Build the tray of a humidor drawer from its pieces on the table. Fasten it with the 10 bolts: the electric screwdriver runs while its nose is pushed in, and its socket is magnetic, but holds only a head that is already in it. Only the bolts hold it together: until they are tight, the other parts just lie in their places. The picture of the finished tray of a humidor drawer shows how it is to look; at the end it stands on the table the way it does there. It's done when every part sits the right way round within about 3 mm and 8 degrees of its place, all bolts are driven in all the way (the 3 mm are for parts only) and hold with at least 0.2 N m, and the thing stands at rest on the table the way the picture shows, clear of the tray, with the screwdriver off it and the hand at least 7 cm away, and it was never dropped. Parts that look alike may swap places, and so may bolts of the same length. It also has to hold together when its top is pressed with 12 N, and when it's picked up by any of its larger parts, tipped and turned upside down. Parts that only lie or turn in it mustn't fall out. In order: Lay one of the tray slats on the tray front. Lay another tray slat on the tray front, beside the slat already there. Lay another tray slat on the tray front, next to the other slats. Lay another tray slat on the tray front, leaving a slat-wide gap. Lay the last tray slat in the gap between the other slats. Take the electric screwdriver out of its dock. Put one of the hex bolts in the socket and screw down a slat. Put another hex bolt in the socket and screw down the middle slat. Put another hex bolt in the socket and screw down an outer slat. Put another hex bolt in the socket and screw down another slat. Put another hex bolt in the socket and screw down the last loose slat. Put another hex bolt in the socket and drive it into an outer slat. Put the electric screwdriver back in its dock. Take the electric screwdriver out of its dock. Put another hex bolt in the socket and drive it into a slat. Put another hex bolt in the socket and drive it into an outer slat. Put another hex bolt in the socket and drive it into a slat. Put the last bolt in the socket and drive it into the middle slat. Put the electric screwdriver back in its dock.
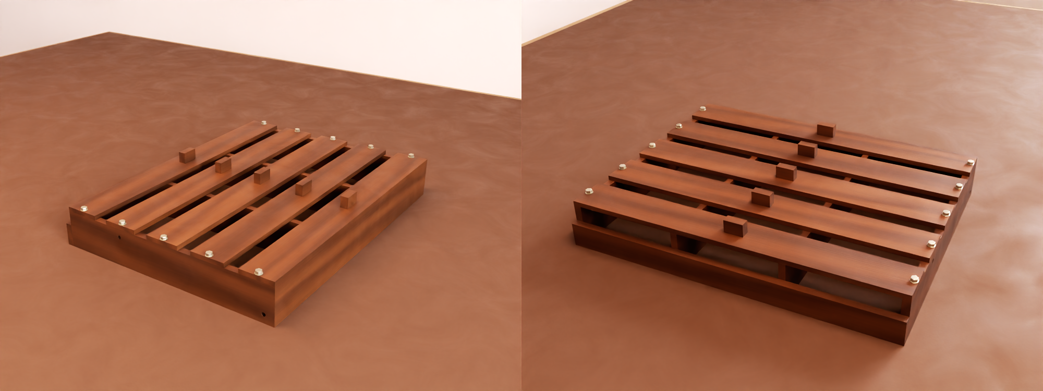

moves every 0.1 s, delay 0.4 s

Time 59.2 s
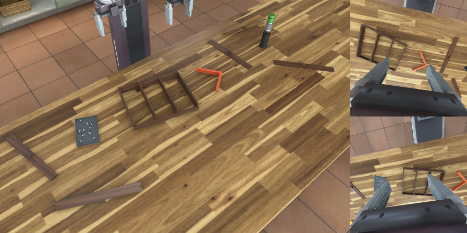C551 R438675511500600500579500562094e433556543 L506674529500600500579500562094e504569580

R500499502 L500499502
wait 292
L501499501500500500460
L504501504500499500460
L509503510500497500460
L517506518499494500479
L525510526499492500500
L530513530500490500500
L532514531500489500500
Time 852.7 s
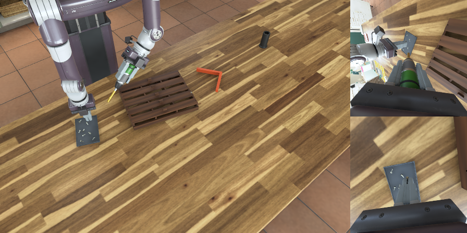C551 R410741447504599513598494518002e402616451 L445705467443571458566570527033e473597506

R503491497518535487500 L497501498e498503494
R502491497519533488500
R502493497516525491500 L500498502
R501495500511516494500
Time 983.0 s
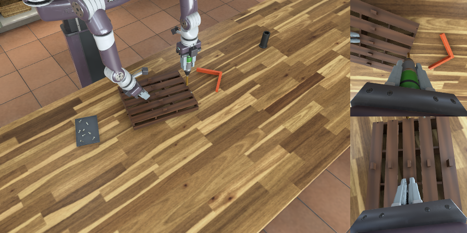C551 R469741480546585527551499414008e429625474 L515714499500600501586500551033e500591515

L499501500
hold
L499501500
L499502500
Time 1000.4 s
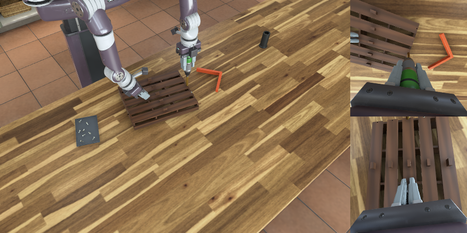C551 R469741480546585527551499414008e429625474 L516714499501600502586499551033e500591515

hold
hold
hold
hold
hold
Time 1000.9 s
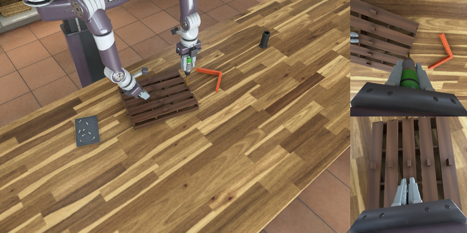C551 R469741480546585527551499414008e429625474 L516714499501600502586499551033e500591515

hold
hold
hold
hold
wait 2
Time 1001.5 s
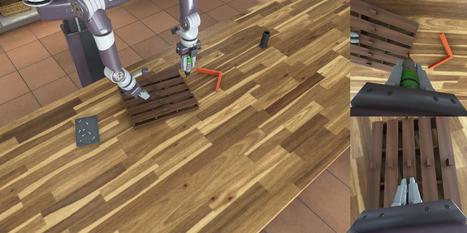C551 R469741480546585527551499414008e429625474 L516714499501600501586499551033e500591515

hold
hold
L498500500
hold
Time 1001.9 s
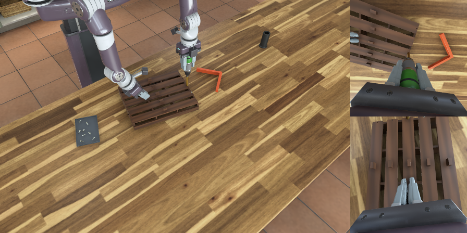C551 R469741480546585527551499414008e429625474 L516714499501600501586499551033e500591515

hold
hold
hold
hold
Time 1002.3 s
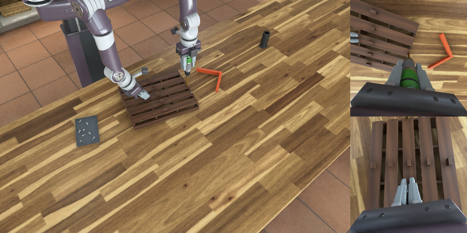C551 R469741480546585527551499414008e429625474 L516714499501600502586498551033e500591515

hold
hold
hold
hold
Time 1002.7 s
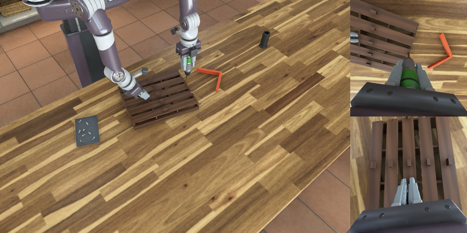C551 R469741480546585527551499414008e429625474 L515714499502600502586498551033e500591515

hold
hold
hold
hold
hold
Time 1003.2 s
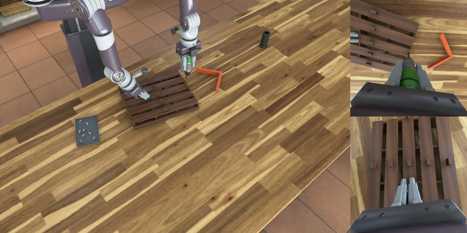C551 R469741480546585527551499414008e429625474 L516714499501600502586498551033e500591515

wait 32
L498500499
L499500499
L499498499
L499496499
L499493499
L499488499
L499481499
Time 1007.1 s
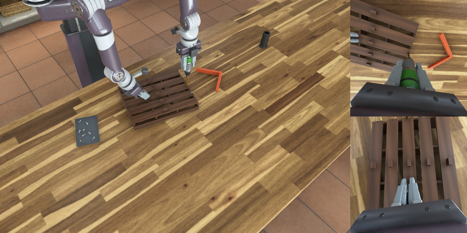C551 R469741480546585527551499414008e429625474 L516714499501600502586499551033e500591515

R499503502 L498478500
R499501502 L494477498499500502500
R499497501 L487479496497500504500
R498490501 L478485491495501506500
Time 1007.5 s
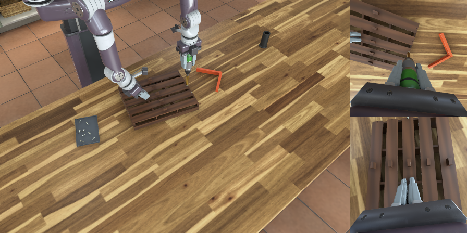C551 R469741480546585527551500414008e429625474 L516711499500600501586499551033e499589515

R496484499499498500500 L470491488494501508500
R487486496497493501500 L465495487493501510500
R479490492494487502500 L463497487492501510500
R472496488492481503500 L463497486492501510500
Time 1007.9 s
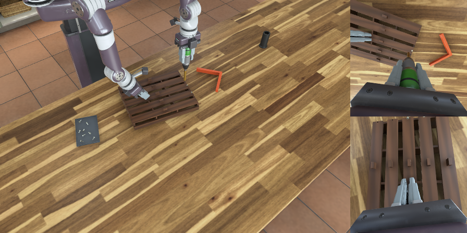C551 R469740480545585527551500414008e429625475 L512702497496600498586504551033e497581518

R506501504502505499500 L509499505503500497500
R518503510506514498500
L514500506502499497500
L500500501
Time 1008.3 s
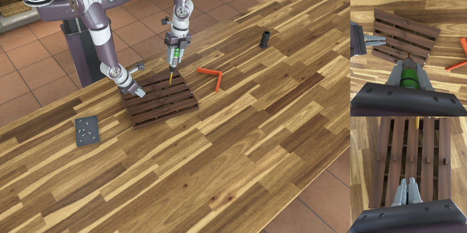C551 R463735477540587527562495422008e427618473 L498701491483598487585521548033e492579518

hold
L497497500
R499499500
hold
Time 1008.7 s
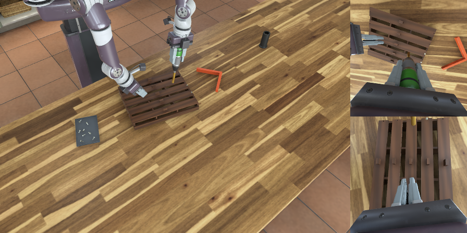C551 R467736479543586527556498417008e428619473 L503701493487599491586516549033e493579518

hold
hold
hold
hold
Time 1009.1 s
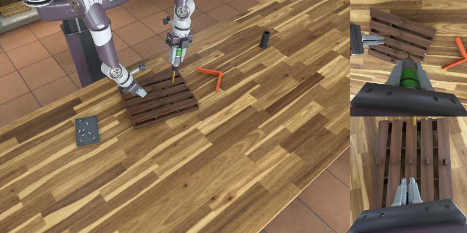C551 R466736478543586527556498417008e428619473 L502701493487599491586515549033e493579518

hold
L499499501
hold
hold
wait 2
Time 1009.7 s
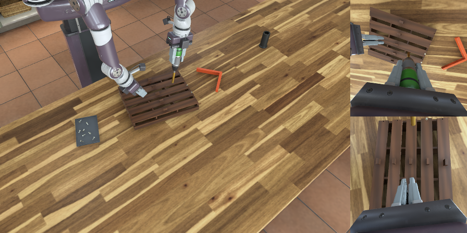C551 R466736478543586527556498417008e428619473 L502701493487599491586515549033e493579518

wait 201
R497499500499499500500 L498498500
R492499497497495500500 L494498498498500501500
R485499493494490500500 L489497496497500503500
R473501488489482501500 L481496493496501505500
R463502484485475502500 L474495491494501507500
R458501479483471502500 L470495490493501508500
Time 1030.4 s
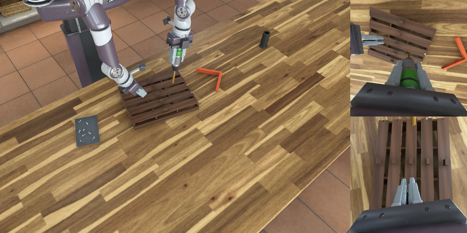C551 R466736478543586526556497417008e428619473 L502701493487599491586515549033e493579517

R456500478483469503500 L469495489492501509500
R455500478484468504500 L468498489492501509500
R455500478485468505500 L468499488493501509500
R455500476486467506500 L467500487493501509500
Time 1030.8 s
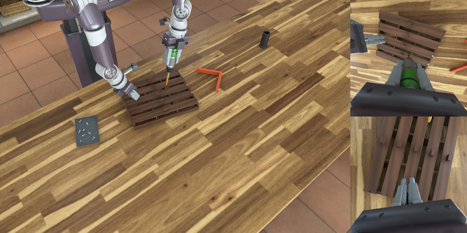C551 R456737473536590523575487435008e423617470 L495700490480597485585524547033e491579518

R455500475487467507500 L468500487492500509500
R454501476489466508500 L469499487492500509500
R455502476490466508500 L470499488492501509500
R458504478492469508500 L469500489492501509500
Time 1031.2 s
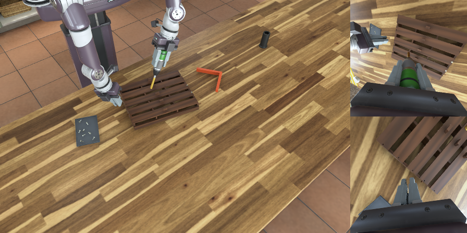C551 R438737463523596515596480481008e415613466 L482700484468592476581540543033e487582518

R463507482493474508500 L468501490492501509500
R475512489495483506500 L469502489493501508500
R487515496497490503500 L471503490493500508500
R494514499 L478501493495500506500
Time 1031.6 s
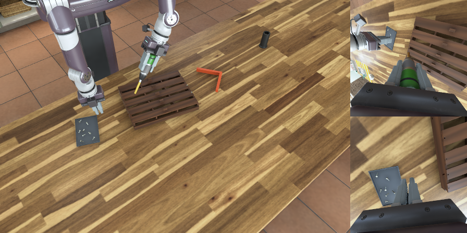C551 R419737451509599506594489532008e407612459 L469701478457584466576554537033e483587516

R497510501 L487500497497500504500
R499505501 L494499500498500502500
R499501502500500501500
L500498501
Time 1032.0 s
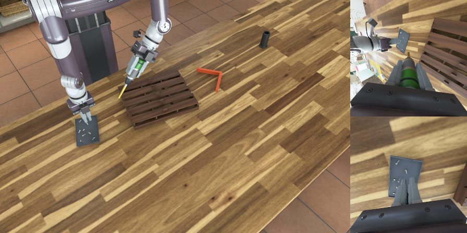C551 R408742445501600501581499558008e403616454 L456702472447574458569566530033e478593514

hold
hold
hold
hold
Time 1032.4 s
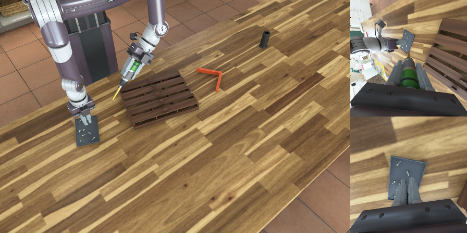C551 R407745445500600500581500559008e403619453 L452703471445571456566569528033e477595513

R500499501
hold
hold
hold
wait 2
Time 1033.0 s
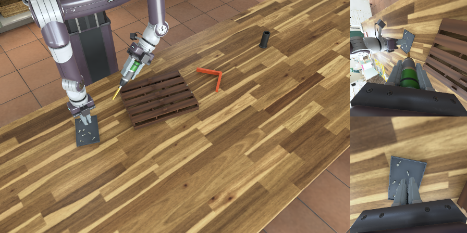C551 R407745445499600500581500559008e404619452 L452703471445571456567569528033e477595513

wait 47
R499499501500500500503
R499502502500500500503
R499506503500499499497
R499510503
R498512502499498499500
R498510502
R498507502
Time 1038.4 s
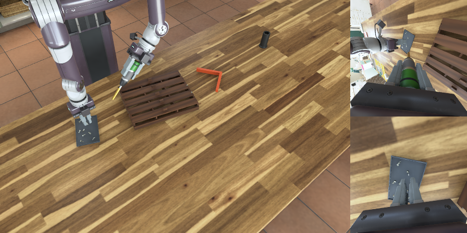C551 R407746445499600501581500559011e404619452 L452703471445571456567569528033e477595513

R498503503
R498501504
R499500503
R499501503
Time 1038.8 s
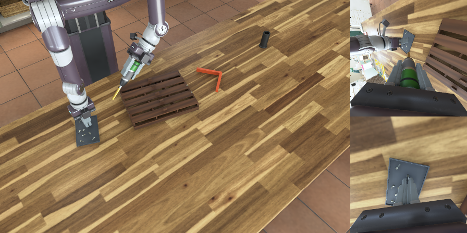C551 R407751446501600500579499561003e402624455 L452703471445571456567569528033e477595513

R499502502
R498503502
hold
R498503502500500500495
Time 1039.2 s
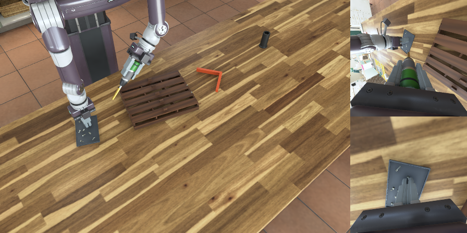C551 R406752446501600500580500561003e401625456 L452703471445571456567569528033e477595513

hold
hold
hold
hold
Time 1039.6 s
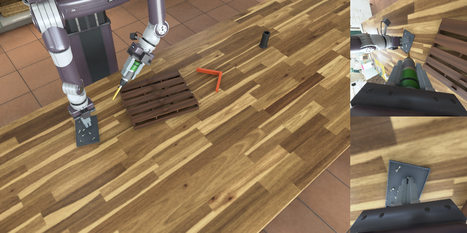C551 R406752446501600500580500561003e401626456 L452703471445571456566569528033e477595513

hold
hold
hold
hold
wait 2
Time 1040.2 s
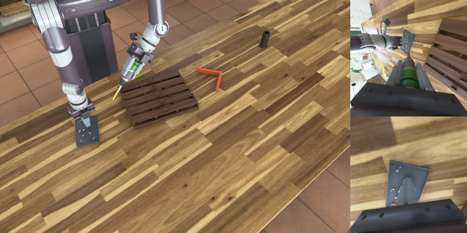C551 R406752447501600500580500561000e401625455 L452703471445571456566569528033e477595513

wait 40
R499503502500500500514
R499503502500500500510
hold
hold
R500497500
R500494501
R500489501
R501485500
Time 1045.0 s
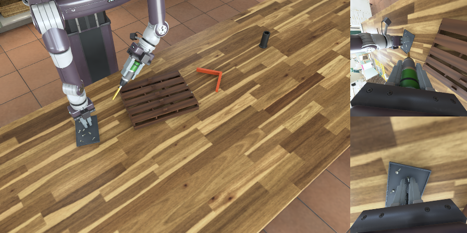C551 R406753447500600500580499561010e401626456 L452703471445571456567569528033e477595513

R502484499
R502488499
R501493499
R500497500
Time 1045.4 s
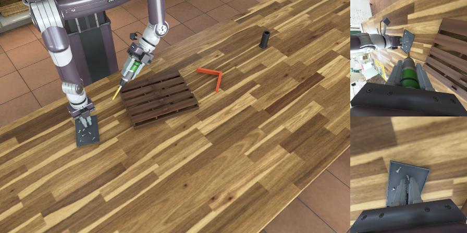C551 R406751447501600500580500561010e401624456 L452703471445571456566569528033e477595513

hold
hold
hold
hold
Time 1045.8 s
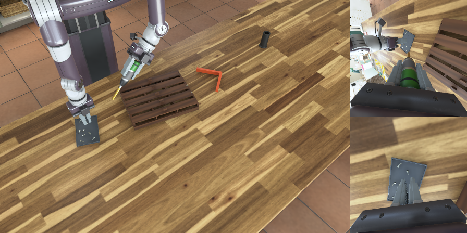C551 R407746446501600500580500561010e402619455 L452703471445571456567569528033e477595513

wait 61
R500500502500500500497
R499504503
R498508504500501500500
R498511504500502500500
R498512504
R498509503
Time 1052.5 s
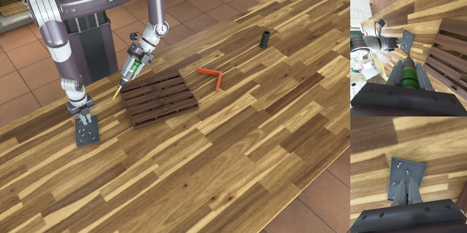C551 R407746446500600500580500561004e402619455 L452703471445571456567569528033e477595513

R498504502499500500500
R498501503
R498500504
R499501503
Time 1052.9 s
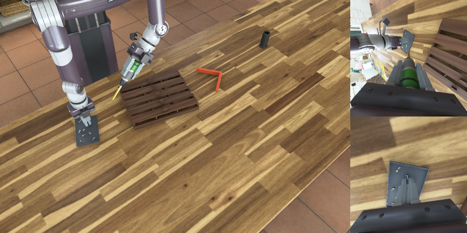C551 R406751447500600501581499559004e402624455 L452703471445571456567569528033e477595513

R500502502
R500502502
hold
hold
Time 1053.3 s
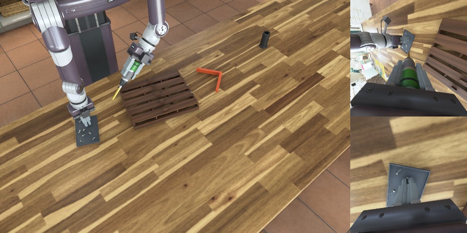C551 R405752448500600500581500559004e401626457 L452703471445571456567569528033e477595513

R500500501500500500495
hold
hold
hold
hold
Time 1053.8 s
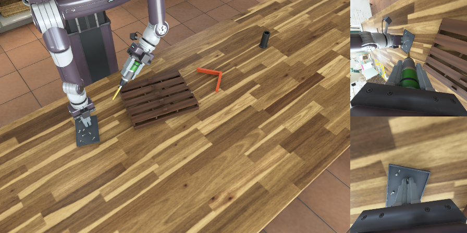C551 R405753448500600500581500559004e401626457 L452703471445571456567569528033e477595513

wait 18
R500499501
R500495501
R499490501
R499483501500502500500
R498478502501503501500 L499498502
R499482502503504502500 L497499501
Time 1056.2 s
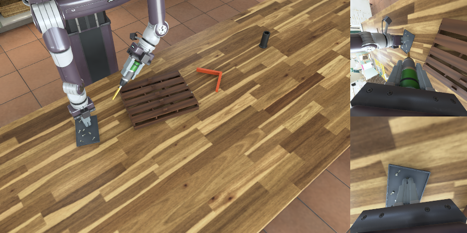C551 R405753448500600500581500559002e401626457 L452703471445571456567569528033e477595513

R500490502503506502500 L495499499
R500494502503506501500 L494500498
R500495501503506501500 L494499498
R500495501503507501500 L494499498
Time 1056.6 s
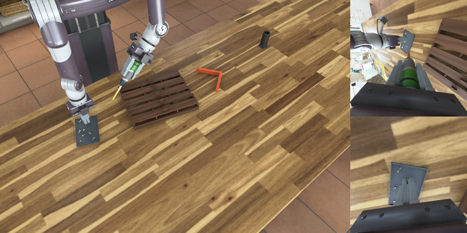C551 R405747448500600500582500557002e401620456 L452703471445571456566569528033e477595513

R499495503503510501500 L490500496
R500495502505518500500 L476502489
R502495500507526497500 L466503484
R503495499507529494500 L468504486500501501500
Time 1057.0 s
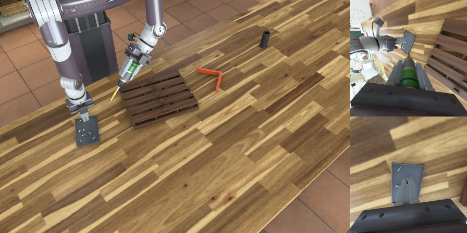C551 R406743448498600505587499550002e404616450 L450703470445571456567569528033e475595512

R505495498505528491500 L474505490
R507494496505529490500 L482505493
R507492496508534488500e474501489 L490505496
R507492496512537487500 L496503497
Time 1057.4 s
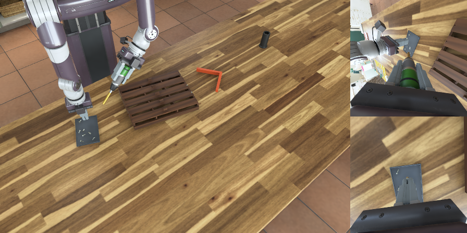C551 R406741448501599512597496525002e403615447 L441705465445571456567569528033e468597509

R508493495514537487500
R507492495516536487500
R507490496518533488500
R506491497517528489500
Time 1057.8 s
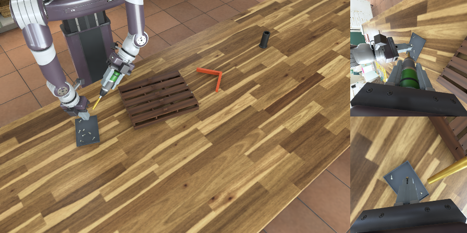C551 R408739447522596518596482478002e394614443 L432707461444570457566570527033e462601506

R504494499513519492500
R502496499508511496500
hold
R501498501501501499500
